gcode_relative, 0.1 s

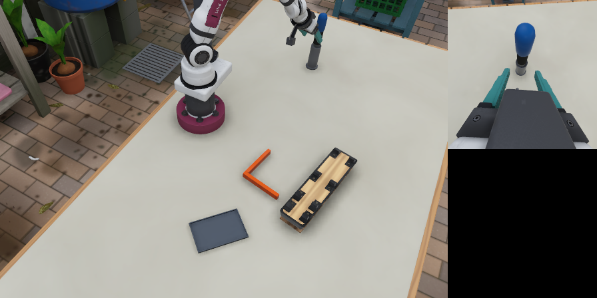R 231 406 931, 13 62 -77, 98 -22 -1, 55. Camera 539 -804 1764, -31 55 -78, 87 49 1

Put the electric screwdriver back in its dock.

G91 G1 X-0.5 Y0.4 Z2.8
